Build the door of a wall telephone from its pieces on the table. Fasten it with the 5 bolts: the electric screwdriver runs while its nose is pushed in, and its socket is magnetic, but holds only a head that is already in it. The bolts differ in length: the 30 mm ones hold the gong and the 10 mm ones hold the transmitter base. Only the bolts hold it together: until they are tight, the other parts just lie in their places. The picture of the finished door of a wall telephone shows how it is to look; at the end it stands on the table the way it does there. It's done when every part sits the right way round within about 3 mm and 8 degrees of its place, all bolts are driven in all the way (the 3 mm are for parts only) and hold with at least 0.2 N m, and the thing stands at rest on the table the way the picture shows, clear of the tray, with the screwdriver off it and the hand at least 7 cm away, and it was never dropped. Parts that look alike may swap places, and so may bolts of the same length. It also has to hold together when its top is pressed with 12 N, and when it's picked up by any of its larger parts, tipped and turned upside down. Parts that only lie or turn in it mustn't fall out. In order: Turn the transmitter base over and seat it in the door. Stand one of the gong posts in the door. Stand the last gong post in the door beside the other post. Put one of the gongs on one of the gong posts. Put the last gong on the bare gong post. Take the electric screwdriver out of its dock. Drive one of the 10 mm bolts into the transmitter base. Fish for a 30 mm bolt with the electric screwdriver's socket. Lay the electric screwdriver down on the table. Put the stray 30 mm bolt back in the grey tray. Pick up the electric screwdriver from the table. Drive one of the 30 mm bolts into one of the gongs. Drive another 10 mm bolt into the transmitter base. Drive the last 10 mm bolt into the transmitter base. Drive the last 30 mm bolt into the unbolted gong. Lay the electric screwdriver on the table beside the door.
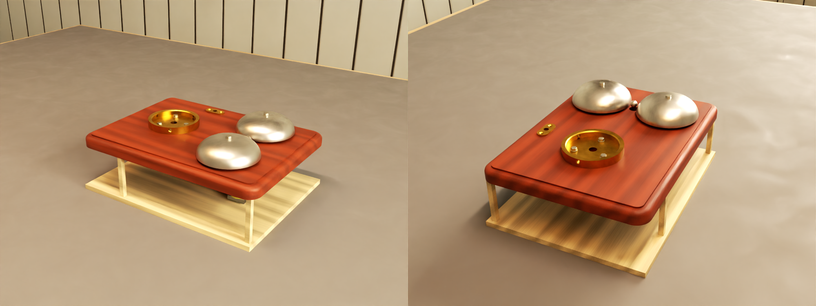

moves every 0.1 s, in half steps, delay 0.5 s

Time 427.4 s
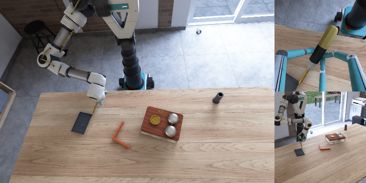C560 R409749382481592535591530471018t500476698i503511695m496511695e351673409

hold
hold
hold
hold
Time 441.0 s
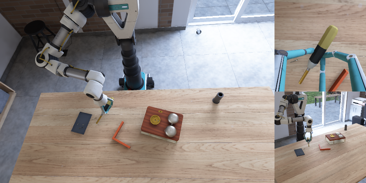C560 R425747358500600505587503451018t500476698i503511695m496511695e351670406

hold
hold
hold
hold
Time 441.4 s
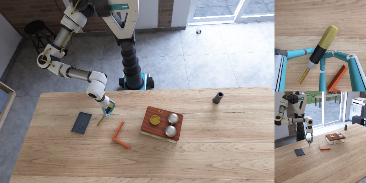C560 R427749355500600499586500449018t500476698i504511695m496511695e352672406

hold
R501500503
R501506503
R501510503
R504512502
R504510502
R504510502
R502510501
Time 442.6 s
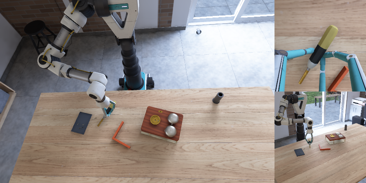C560 R427752355500600499586500449018t500476698i504511695m496511695e352673407

R501508503
R501506503
R502504501
R504504502
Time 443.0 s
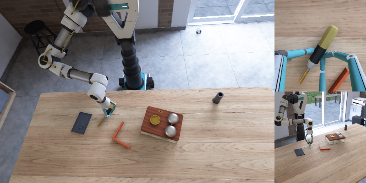C560 R427754355500600499586500449018t500476698i504511695m496511695e353674407

R504502502
R501502503
R501500503
hold
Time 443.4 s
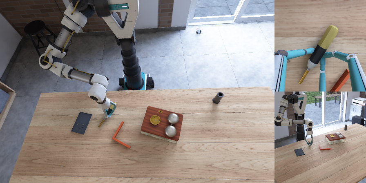C560 R427756355500600499586500449018t500476698i504511695m496511695e353675407

hold
hold
hold
hold
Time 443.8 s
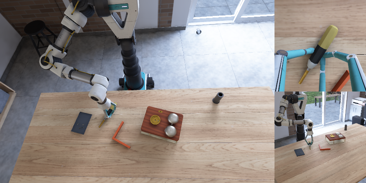C560 R427757355500600499586500449018t500476698i504511695m496511695e354675407

R502498501t500530490i480483489m520483489
Rt500517495i495491496m505491496
Rt500501500i514502503m486502503
Rt500493501i522507504m478507504
Rt500492502i524507505m476507505
R501500503t500492501i520504503m480504503
Rt500498500i506500500m494500500
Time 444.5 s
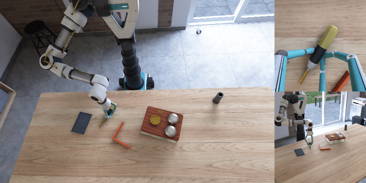C560 R427758355500600499586500449018t500476698i504511695m496511695e354675408

Ri499498500m501498500
hold
Rt500501500i497499500
hold
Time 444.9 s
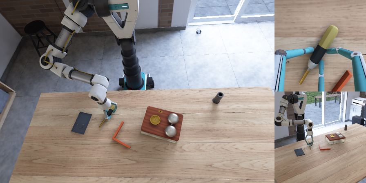C560 R427758355500600499586500449046t500470699i523517699m477517699e354675407

hold
hold
hold
Rt500499500i501501500m499501500
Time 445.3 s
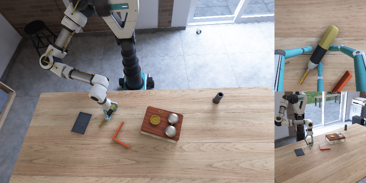C560 R427758355500600499586500449052t500468699i528516700m472516700e354675408

R502494501t500494500i505503500m495503500
R502490501
R502482501
R501476503
R501464503
R501454503t500499500i502501500m499501500
R502436501t500496500i504502500m496502500
R503422499
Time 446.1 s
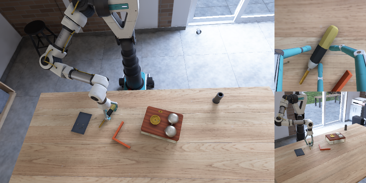C560 R427757355500600499586500449061t500463699i531518700m468518700e354675407

R502414501
R504412502e489460486
R501424503
R501442503
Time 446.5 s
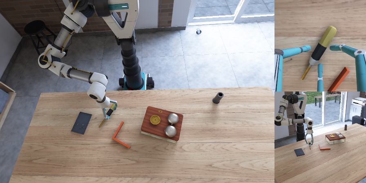C560 R427752355500600499586500449063t500462699i533519700m467519700e353673407

R501464503
R502480501500502500500
hold
hold
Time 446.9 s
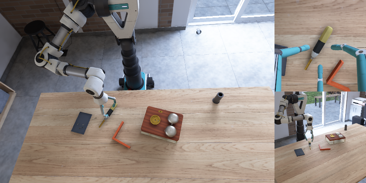C560 R427738355500600499586499449070t500459699i536521700m464521700e351668405

hold
hold
Rt500499500i501501500m499501500
Rt500489502i510506502m491506502
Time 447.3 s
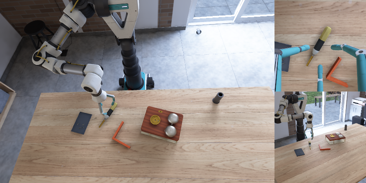C560 R427733354500600499586499448070t500459699i536521700m464521700e350665404

Rt500470503i526515503m474515503
Rt500461502i535520501m462522501
Rt500464499i535520498m465520498
Rt500475497i523513497m478512497
Rm491505497
hold
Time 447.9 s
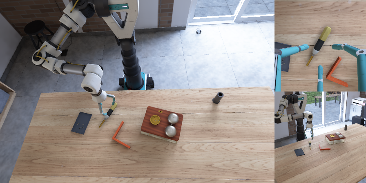C560 R427733354500600499585499448084t500451701i542524701m458524701e350665404

hold
R501498503t500502500i498499500m502499500
R494500499t500507499i493496499m507496500
R484502497500502500500t500511499i490494499m511494500
